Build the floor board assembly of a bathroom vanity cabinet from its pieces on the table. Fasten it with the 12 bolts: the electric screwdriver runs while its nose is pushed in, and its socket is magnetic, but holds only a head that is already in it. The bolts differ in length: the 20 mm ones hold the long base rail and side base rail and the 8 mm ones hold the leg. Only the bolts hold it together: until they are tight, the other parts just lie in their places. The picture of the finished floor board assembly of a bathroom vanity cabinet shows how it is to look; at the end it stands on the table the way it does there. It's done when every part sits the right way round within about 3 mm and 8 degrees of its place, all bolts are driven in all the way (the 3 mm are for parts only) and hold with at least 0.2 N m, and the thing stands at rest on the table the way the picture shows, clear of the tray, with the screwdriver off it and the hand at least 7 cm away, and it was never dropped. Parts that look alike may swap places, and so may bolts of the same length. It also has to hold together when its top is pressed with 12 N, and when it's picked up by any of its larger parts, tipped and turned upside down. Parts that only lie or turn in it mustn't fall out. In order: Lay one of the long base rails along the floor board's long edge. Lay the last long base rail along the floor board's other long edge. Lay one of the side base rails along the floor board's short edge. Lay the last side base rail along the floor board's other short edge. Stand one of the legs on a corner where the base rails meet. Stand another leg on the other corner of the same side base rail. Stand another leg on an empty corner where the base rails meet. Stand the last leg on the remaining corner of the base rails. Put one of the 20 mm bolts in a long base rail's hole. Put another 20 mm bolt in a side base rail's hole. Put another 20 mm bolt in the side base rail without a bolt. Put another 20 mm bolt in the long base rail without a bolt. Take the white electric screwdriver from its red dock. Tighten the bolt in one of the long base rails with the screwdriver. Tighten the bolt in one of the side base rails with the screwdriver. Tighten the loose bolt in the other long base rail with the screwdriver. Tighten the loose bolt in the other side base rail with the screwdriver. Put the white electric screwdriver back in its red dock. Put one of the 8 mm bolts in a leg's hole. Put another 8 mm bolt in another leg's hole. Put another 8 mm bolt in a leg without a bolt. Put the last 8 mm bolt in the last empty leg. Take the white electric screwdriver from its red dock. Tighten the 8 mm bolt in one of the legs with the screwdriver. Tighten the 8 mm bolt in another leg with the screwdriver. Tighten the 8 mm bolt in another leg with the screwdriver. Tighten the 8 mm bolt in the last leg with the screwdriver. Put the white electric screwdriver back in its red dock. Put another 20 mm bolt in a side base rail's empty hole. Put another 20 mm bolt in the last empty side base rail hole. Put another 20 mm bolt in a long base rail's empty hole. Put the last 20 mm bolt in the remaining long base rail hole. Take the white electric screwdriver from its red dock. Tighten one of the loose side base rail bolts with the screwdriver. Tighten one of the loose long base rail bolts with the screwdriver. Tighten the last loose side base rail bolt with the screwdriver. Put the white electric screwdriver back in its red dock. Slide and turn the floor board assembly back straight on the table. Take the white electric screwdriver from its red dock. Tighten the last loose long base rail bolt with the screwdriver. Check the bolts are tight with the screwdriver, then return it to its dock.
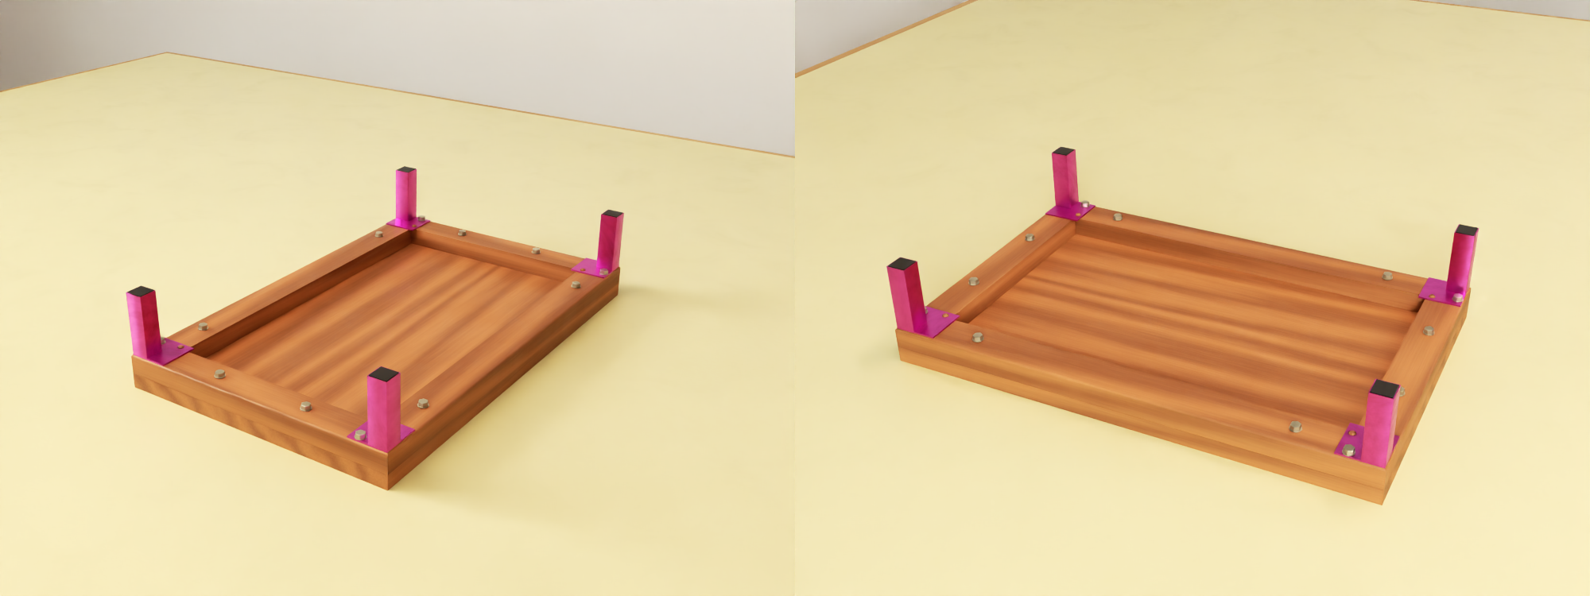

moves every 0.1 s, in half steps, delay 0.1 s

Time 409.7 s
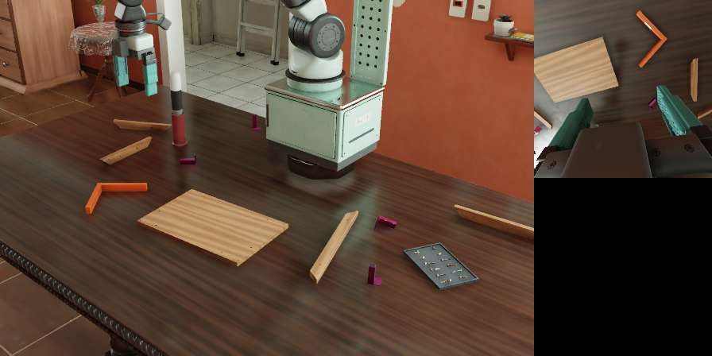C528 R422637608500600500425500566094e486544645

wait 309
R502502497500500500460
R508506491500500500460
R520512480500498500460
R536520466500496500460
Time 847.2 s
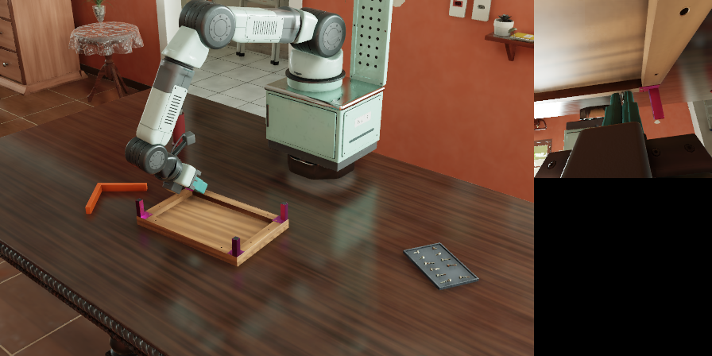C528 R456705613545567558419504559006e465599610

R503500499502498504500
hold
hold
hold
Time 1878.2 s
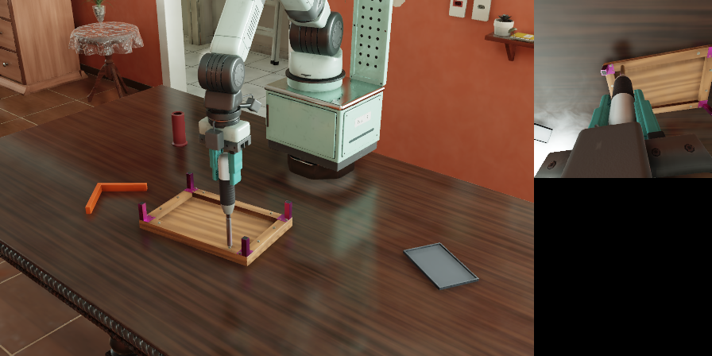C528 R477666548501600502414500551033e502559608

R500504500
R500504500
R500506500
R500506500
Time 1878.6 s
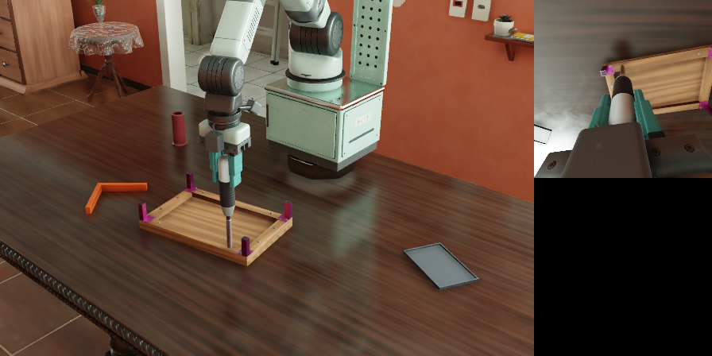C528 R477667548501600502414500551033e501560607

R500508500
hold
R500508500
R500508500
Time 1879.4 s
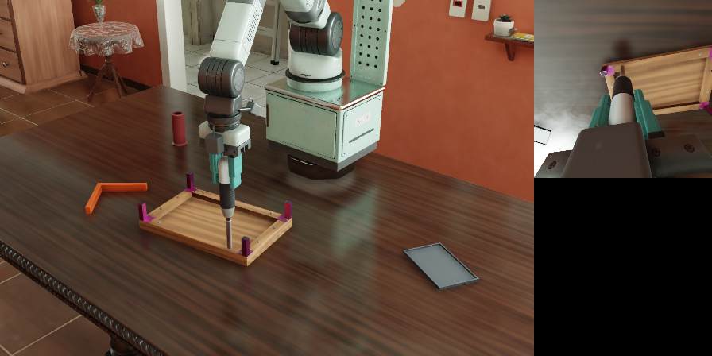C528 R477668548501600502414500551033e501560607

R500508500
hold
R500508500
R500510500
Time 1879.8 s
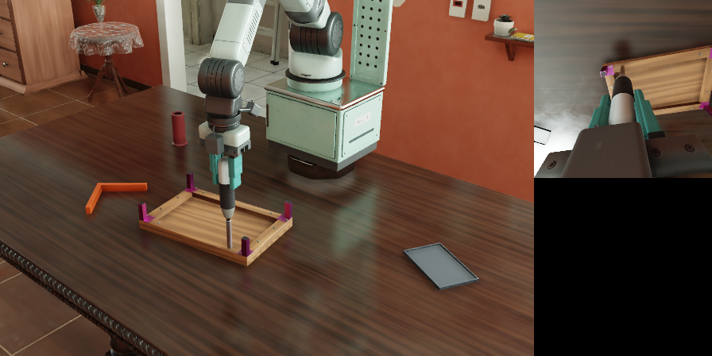C528 R477668547501600502414500551033e501561606

hold
hold
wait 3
R500506500497498501500
R500502500497492501500
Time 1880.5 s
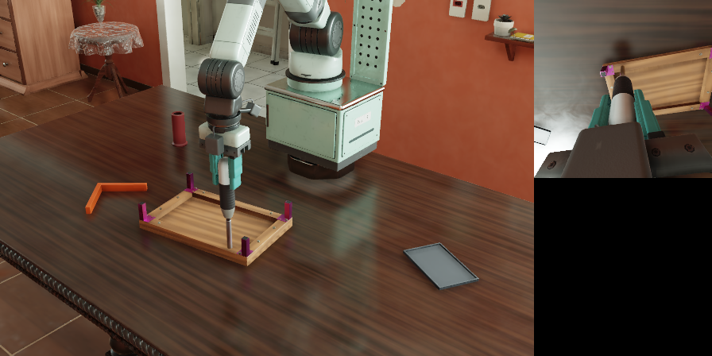C528 R477668547501600502414500551033e501561606

R502474501499490502500
R504428498499490502500
R501410498
R498432499
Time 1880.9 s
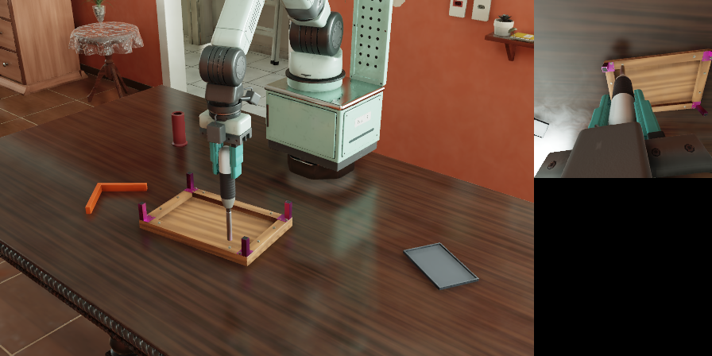C528 R478659547500600501411500546033e502557609

R499466502
hold
hold
hold
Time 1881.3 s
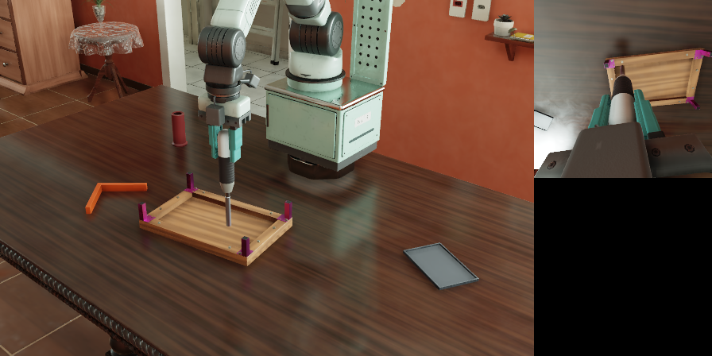C528 R478653548500600502411500546033e504554612

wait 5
R493498503
R485500509
R471504519
R453508532
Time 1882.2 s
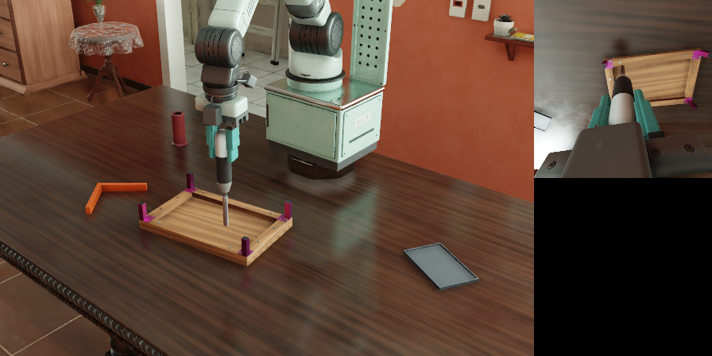C528 R475653549500600501411500545033e503554613

R434508543
R418510549
R414510551
R408512557500500500500
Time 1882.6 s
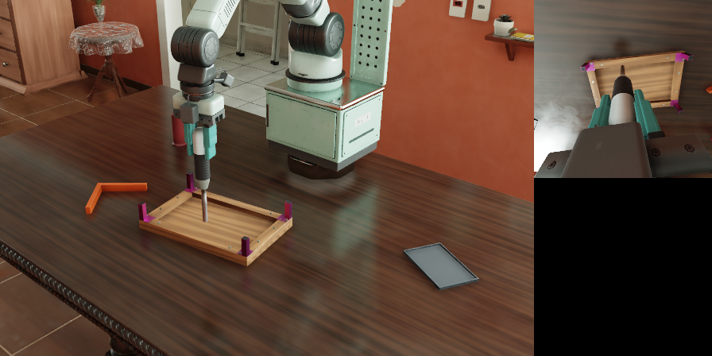C528 R461656558500600501411500545033e497554616

R411514556
R413516556499500502500
R420518553
R438518541
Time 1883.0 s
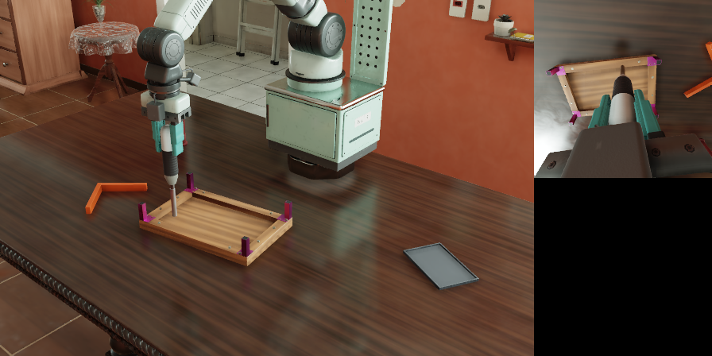C528 R443659570500600501411500545033e487556621

R454522530
R471522515
R487520506
R496516502
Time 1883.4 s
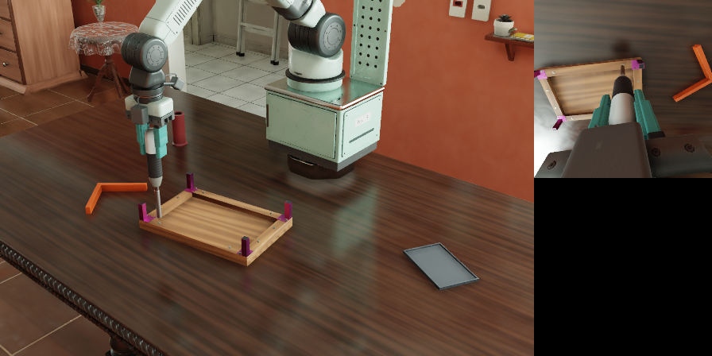C528 R435664575500600501411500545033e481559623

R499508502
hold
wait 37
R501498498
hold
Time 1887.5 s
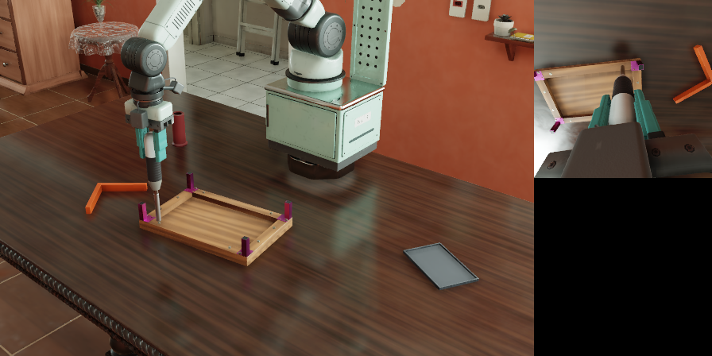C528 R434666575500600501411499545033e480560622

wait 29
R500500500
R500504500
R500506500
R500506500
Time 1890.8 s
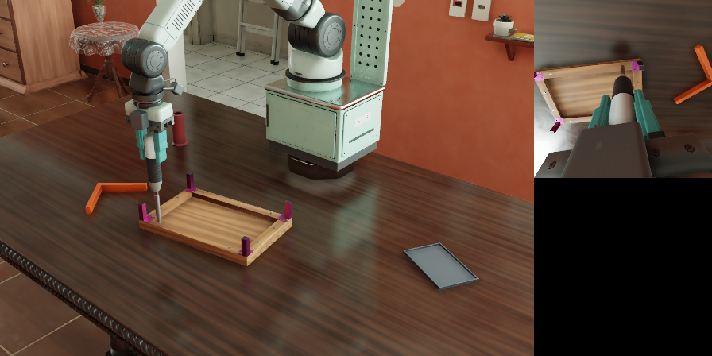C528 R435666575500600501411499545033e480560622

R500504500
R500504500
R500506500
R500508500
R500508500
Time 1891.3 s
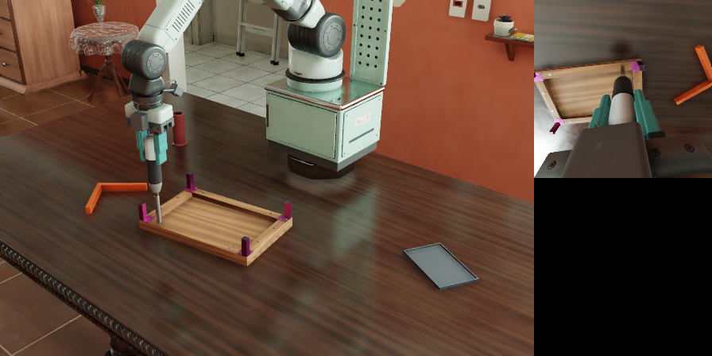C528 R435667575500600501411500545033e480561622

hold
R500508500497500501500
hold
R501506498
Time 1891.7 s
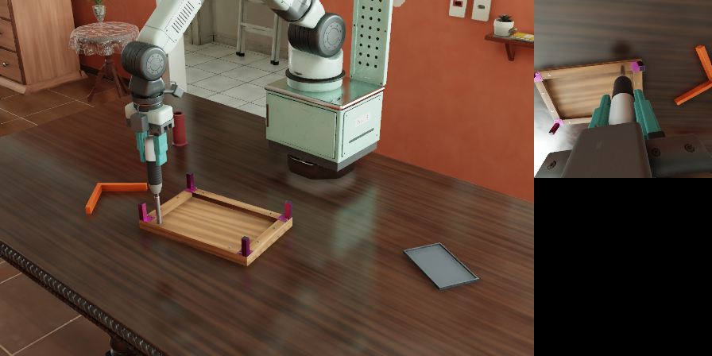C528 R434668575500600501411500545033e480561622

R501506498
R501508498
hold
R501508498
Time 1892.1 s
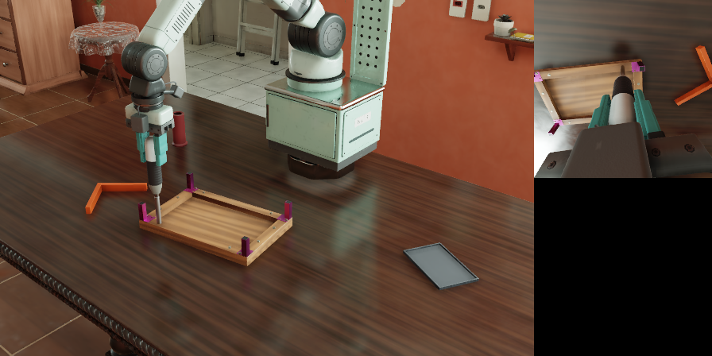C528 R435668575500600501411500545033e480561622

hold
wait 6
R501506498498496499500
R501502498498492499500
R501472498497490501500
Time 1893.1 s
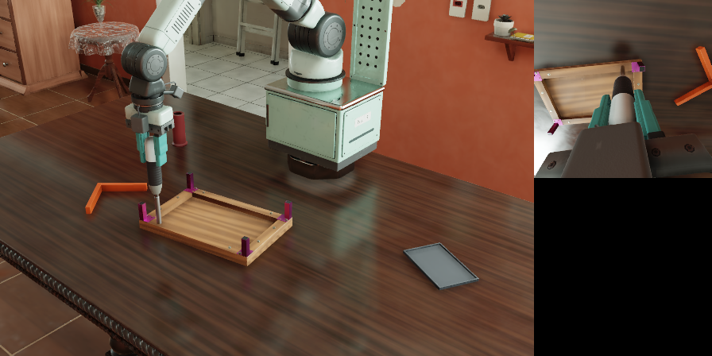C528 R434668575500600501410500544033e480561622

R498428499497492501500
R498414499498494499500
R500434500
R503470499
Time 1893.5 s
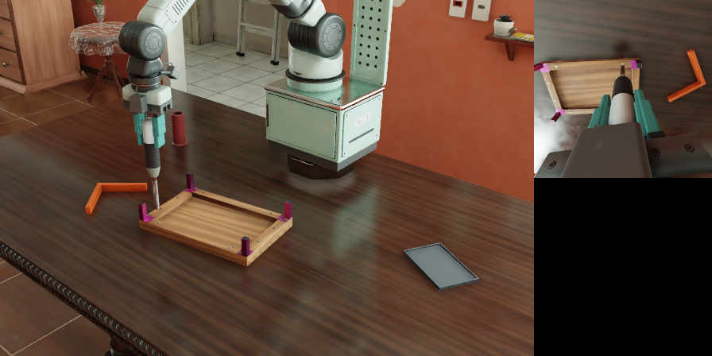C528 R434656575500600500408500539033e482556625

R500488500
hold
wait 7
R498498503
R491498511
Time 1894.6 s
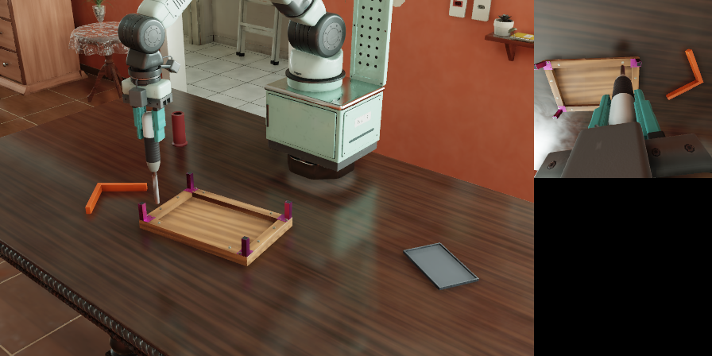C528 R434653575500600500408500539033e483555626

R483500522
R474502536
R470508542
R470516538
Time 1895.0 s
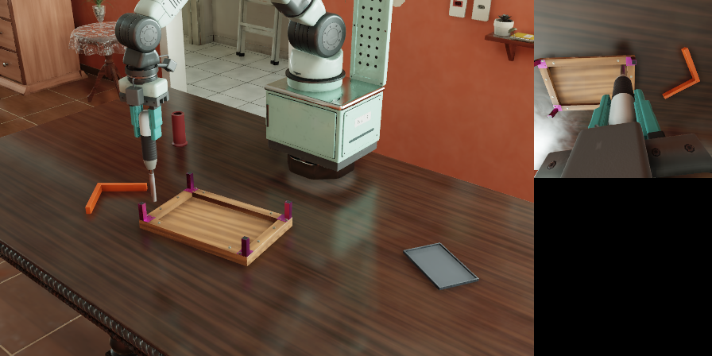C528 R431654579500600500408500539033e482555628

R475524527
R485532512
R494534498
R498532496
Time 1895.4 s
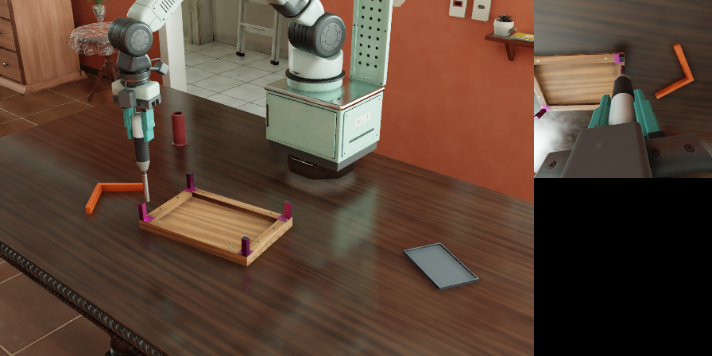C528 R426659585500600500408500539033e478557630

R498524499
R499516497
R499510497
hold
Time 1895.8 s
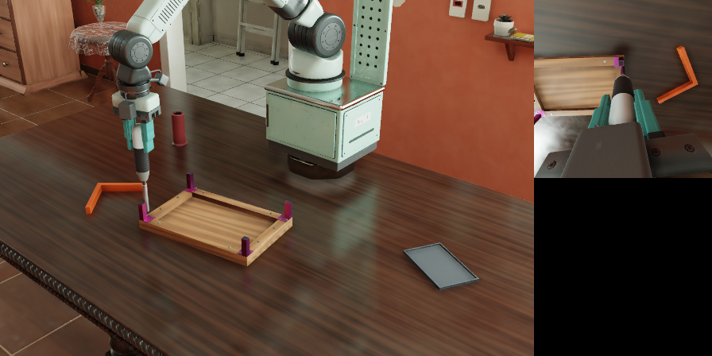C528 R426665584500600500408500539033e476559628

hold
hold
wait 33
R498498499
R498498496
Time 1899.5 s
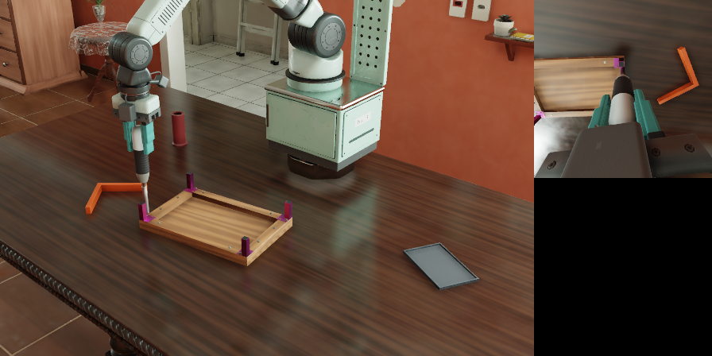C528 R426665584500600500408500539033e476560628

R498498496
hold
R498498499
hold
hold
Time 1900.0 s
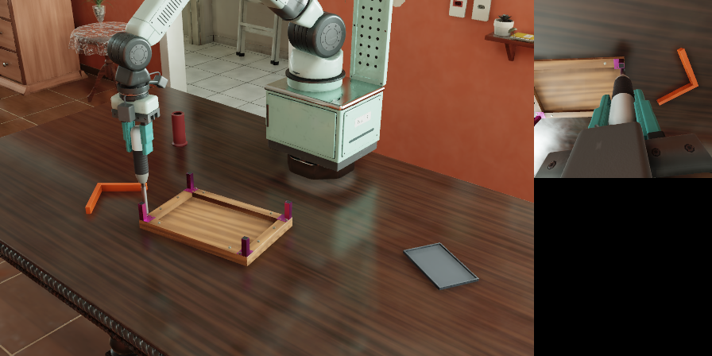C528 R425665583500600500408500539033e475560628

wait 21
R500502500
R500506500
R500506500
R500504500
R500504500
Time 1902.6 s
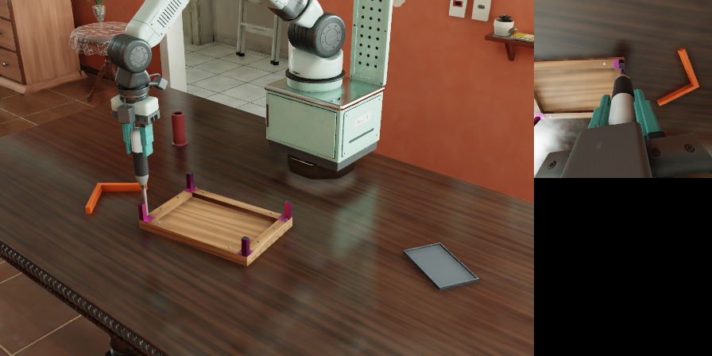C528 R425667583500600500408500539033e475561627

R500506500
R500508500
hold
R500506500
